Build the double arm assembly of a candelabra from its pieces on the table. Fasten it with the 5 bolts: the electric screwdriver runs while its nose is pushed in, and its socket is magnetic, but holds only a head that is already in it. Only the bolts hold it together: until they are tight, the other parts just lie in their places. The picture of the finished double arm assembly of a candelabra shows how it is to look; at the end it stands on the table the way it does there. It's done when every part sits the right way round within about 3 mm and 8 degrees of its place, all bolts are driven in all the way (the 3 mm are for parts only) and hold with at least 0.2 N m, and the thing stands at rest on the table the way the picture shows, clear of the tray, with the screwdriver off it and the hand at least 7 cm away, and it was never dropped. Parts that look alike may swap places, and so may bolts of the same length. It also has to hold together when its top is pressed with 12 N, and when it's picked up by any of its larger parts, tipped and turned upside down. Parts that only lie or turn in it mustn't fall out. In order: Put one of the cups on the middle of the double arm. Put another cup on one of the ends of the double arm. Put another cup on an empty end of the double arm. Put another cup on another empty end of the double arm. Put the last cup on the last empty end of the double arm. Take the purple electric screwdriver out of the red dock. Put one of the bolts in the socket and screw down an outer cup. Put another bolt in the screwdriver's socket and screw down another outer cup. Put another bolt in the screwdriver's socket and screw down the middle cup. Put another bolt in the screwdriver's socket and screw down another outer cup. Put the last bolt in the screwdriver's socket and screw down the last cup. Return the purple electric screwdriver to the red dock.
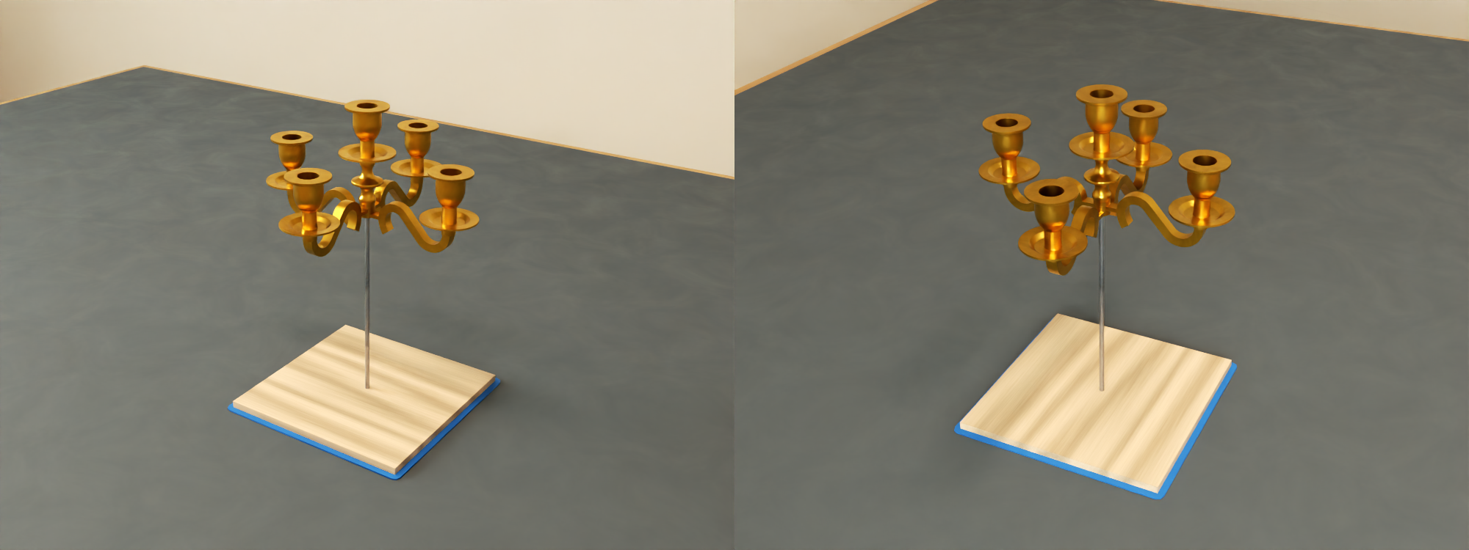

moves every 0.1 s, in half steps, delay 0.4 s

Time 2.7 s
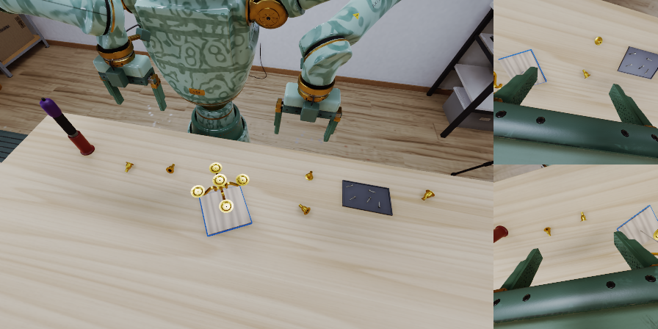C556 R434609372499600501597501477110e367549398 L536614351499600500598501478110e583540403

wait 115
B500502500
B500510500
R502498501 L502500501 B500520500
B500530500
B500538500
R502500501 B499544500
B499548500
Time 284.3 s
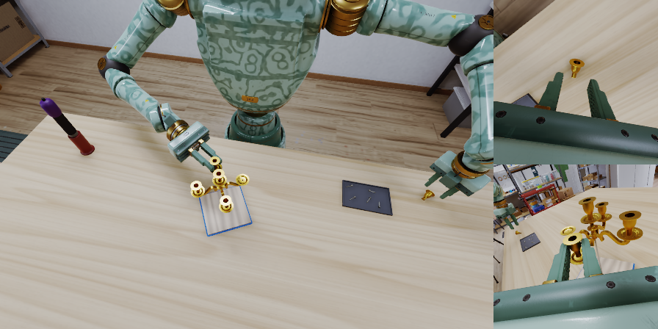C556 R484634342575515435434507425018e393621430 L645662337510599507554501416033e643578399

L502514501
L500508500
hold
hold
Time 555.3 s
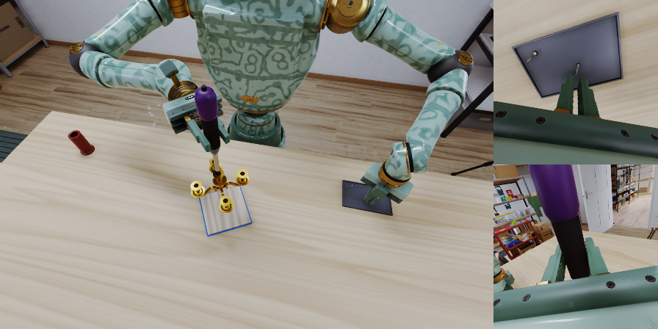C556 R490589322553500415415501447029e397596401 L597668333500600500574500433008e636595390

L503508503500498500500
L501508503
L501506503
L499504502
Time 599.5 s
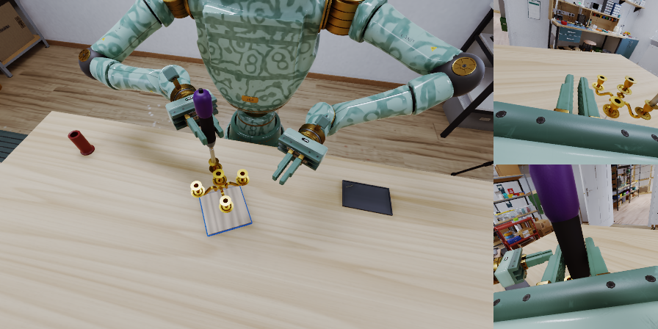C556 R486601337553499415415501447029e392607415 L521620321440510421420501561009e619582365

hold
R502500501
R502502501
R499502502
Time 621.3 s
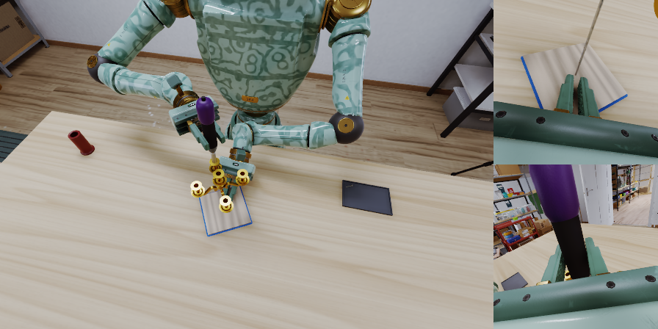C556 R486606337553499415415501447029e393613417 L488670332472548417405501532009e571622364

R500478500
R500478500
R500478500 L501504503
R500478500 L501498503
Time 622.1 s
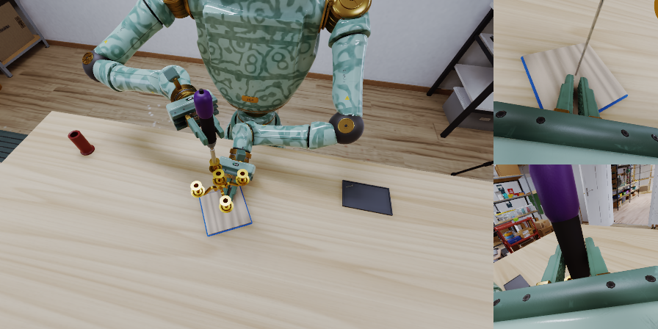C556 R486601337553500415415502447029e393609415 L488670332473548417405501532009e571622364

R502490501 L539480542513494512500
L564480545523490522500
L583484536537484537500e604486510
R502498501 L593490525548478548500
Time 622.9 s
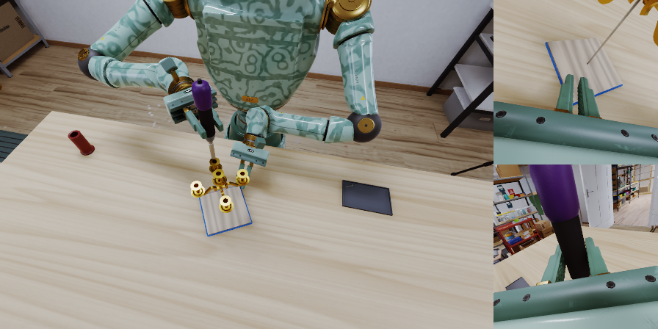C556 R486596337553499415415501447029e392606413 L501663341469558424405480524009e587622366

L583502504558458526500e574436526
L585504502557454519500
L588504501556450512500
L592504501553446507500
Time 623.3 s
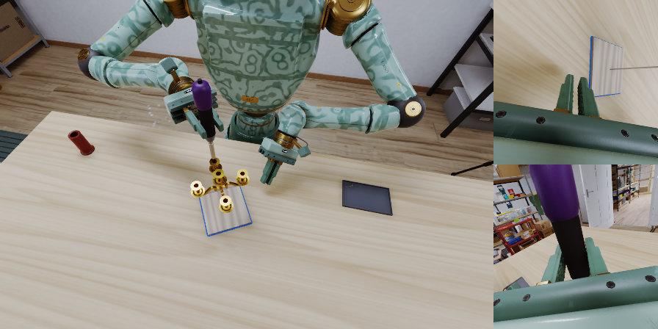C556 R486596337553499415415501447029e392606413 L523663344462575446418446482009e617609374

L592502501548440498500
L594500502544436492500
L600498500542434487500
L608498499540432482500
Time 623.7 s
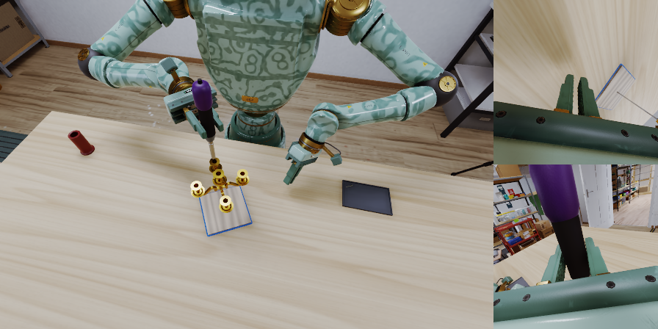C556 R486596337553499415415501447029e392606413 L541664346466588467440453435009e629597380

L614498497534432479500
L610500495526436478500
L590508496518450482500
L562514497512468487500
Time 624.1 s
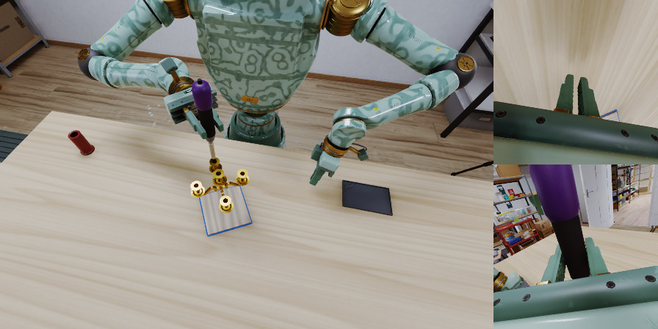C556 R486596337553499415415501447029e392606413 L562664346482597485478481404009e634590385

L532516500
L513512501502496496500
L504506500
hold
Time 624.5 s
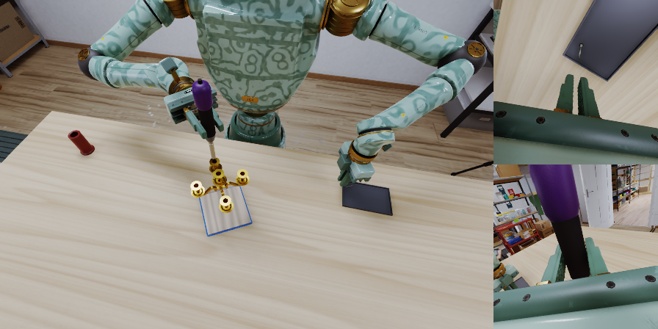C556 R486596337553499415415501447029e392606413 L580664346497600498514498401009e637587388

hold
hold
hold
hold
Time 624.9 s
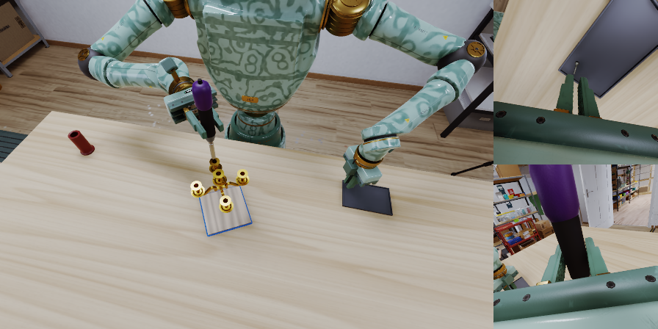C556 R486596337553499415415501447029e392606413 L585667346501600500521500402009e637587388

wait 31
L499500502
L501502503
L501506503502500501500
L503508503
L505508504
L506506502
L506506502
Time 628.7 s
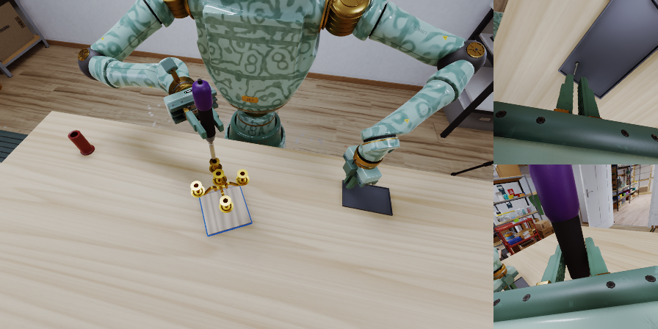C556 R486596337553499415415501447029e392606413 L585668346501600500520500402009e637587388

L504508502
L504508502
L504508502
L503508503
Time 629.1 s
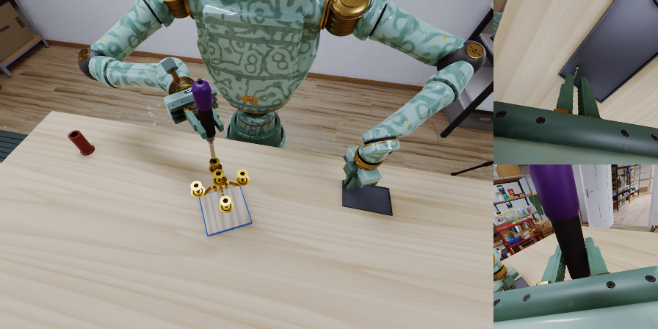C556 R486596337553499415415501447029e392606413 L586669346500600501520501402009e637588388

L501506503500502500500
L500506500
L500504500
hold
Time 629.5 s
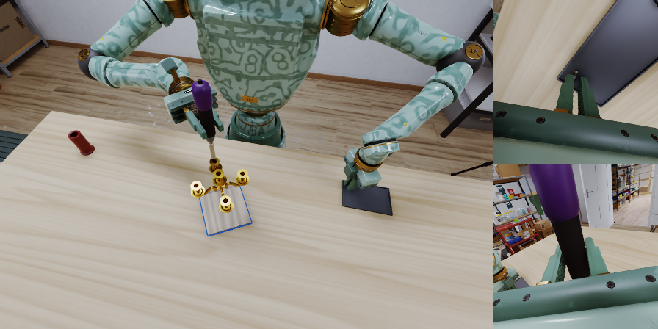C556 R486596337553499415415501447029e392606413 L587672347500600501520501402009e637588389

L501502503
hold
L500502500
L500502500
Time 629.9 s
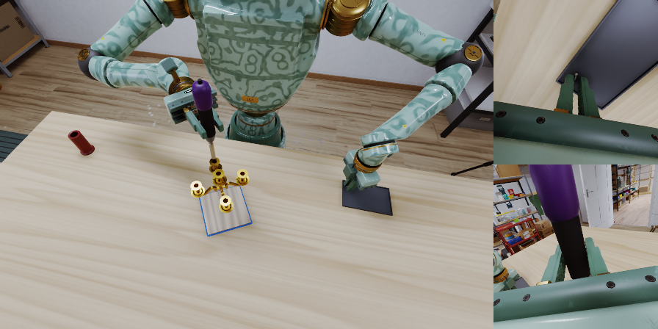C556 R486596337553499415415501447029e392606413 L587673347500600501519501402009e637589388

L500500500
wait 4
L500500500500500500503
L499500502500500500503
L499500502500500500496
hold
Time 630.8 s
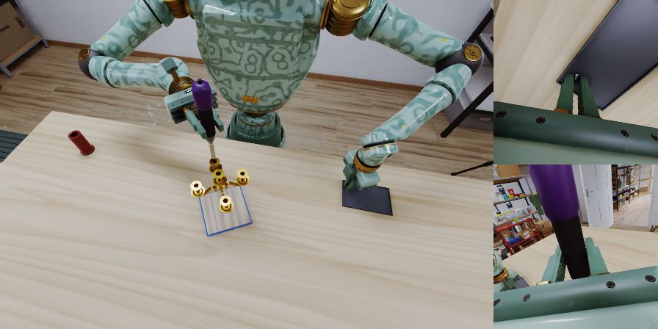C556 R486596337553499415415501447029e392606413 L587673347500600501520501402008e637589388

hold
hold
hold
hold
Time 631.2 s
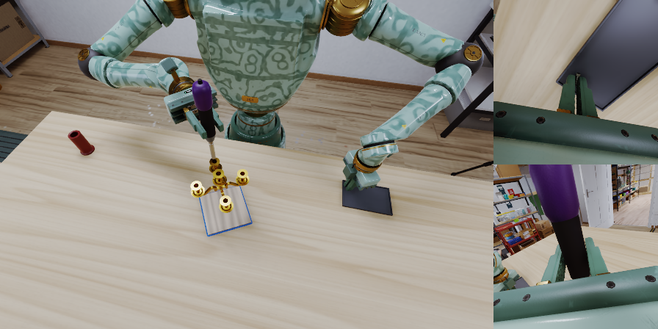C556 R486596337553499415415501447029e392606413 L587673347501600501520501402005e637589388

hold
L504498502
L507498503
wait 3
L500500500500500500497
hold
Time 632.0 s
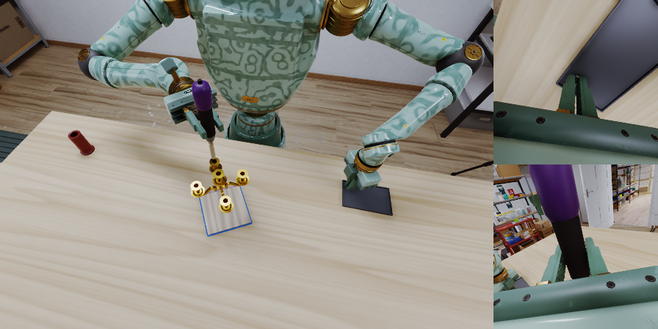C556 R486596337553499415415501447029e392606413 L588673347500600501520501402005e637589389

hold
hold
hold
L499498502500500500504
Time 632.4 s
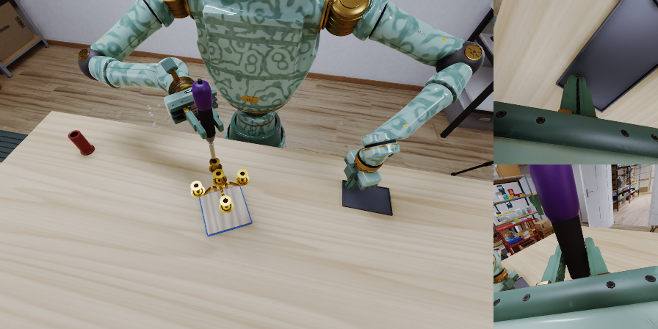C556 R486596337553499415415501447029e392606413 L587673347500600501520501402002e637589389

hold
hold
L502500501
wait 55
R503498499 L500496500
R512496492 L498484499
R523494481503500499500 L492470499497506503500
R541490469506500496500 L467456491490530513500
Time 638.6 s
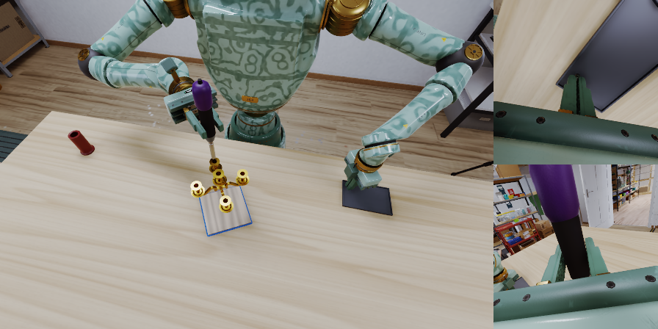C556 R486596337553499415415501447029e392606413 L588673347500600501520501402002e637589389

R560486460507500494500 L442446483481554525500
R568486450507500492500 L429446478475568531500
R570486444509500493500 L427448477467574532500
R567484441510500491500 L431456478462572530500
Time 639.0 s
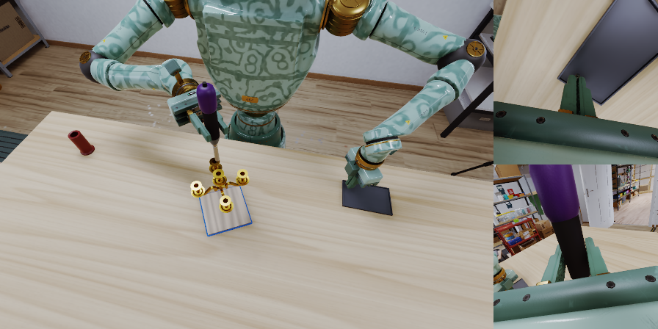C556 R490595334553500415415503447029e394607410 L586669346499600499515500401002e638587389

R567484441510500491500 L435460480456568528500
R566490445509500493500 L440464482452562523500
R561494451507500494500 L443466481449558520500
R543502468 L443468481444554516500
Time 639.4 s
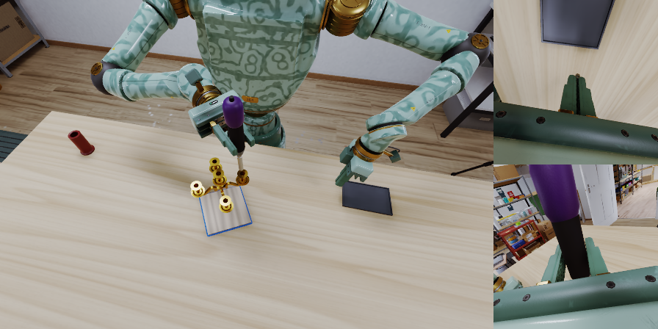C556 R506593320554503416416512447029e411606393 L570657340471594484462474411002e640584392

R522506483501502498500 L444466479439548512500
R507504494 L443466481434542508500
R502500501500500500500 L444464484432538502500
L445462482427532498500
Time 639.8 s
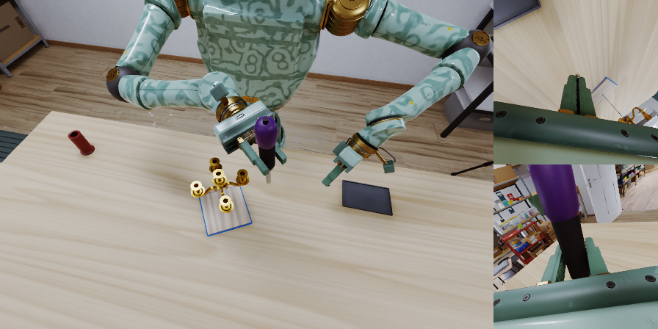C556 R518592311554506416417518448029e422604386 L559651336451582472439444444002e640584394

L446460480423528492500
L446462478423522488500
L444462477421516483500
L443462475418510477500
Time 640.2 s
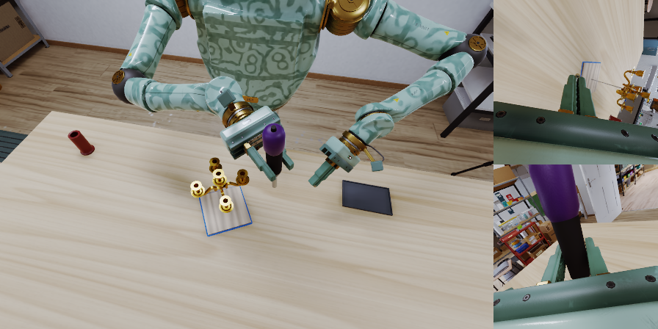C556 R520593309553506416416519448029e426604385 L546642331436559451430429504002e640588393

L442460474418506473500e455574477
L434458471421502470500
L432460470430498471500
L448474474454496481500
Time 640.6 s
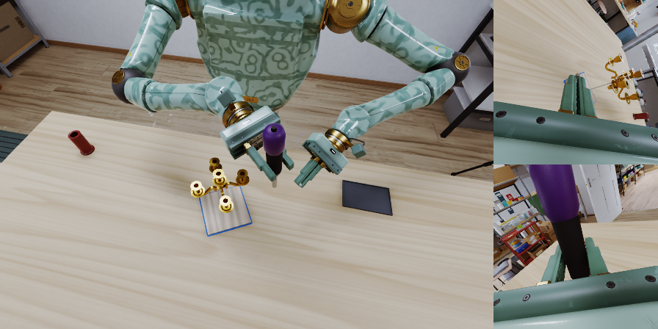C556 R520593309553506416416519448029e426604385 L536635326434538435426450545002e636596391

L471488482478498491500
L489496491
hold
L499498502
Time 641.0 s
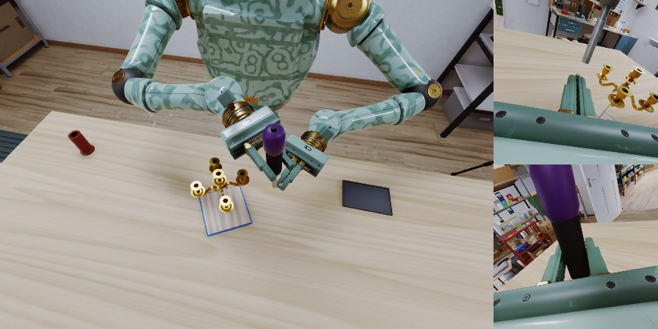C556 R520593309553506416416519448029e426604385 L521627319440511421420498561002e623614384

hold
hold
hold
hold
hold
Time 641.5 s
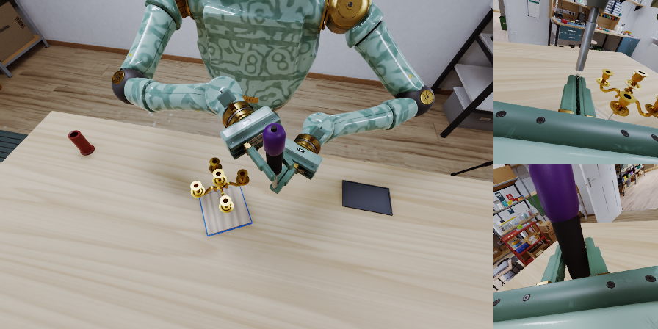C556 R520593309553506416416519448029e426604385 L520626318440510421420501561002e621615383

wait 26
R499498502
R498500499
R496504498501500498500
R498506499
R499504502
R501502503
hold
R501500503
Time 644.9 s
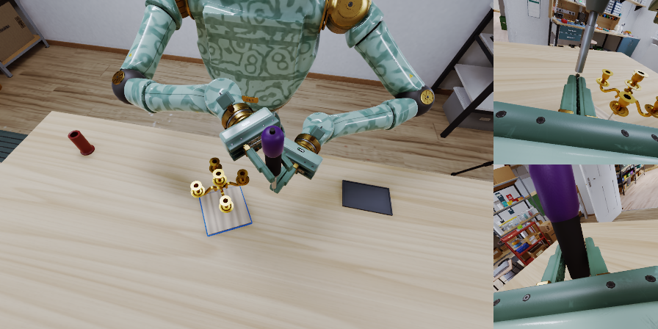C556 R519594309553506416417520448029e426605385 L520626318440510421420501561002e621615383

R501500503 L500498500
R502500505
R502500505
R502500505
R504500506499500502500
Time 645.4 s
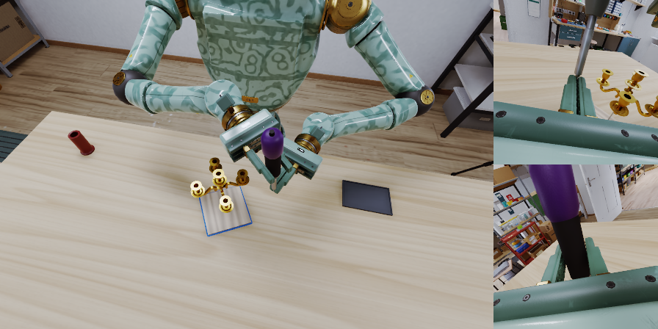C556 R519595309553506416417519448029e426606385 L520626318440510421420501561002e621615383

R508498512493500508500
R512496518487498512500
R514496519485498511500
R512498518487500512500
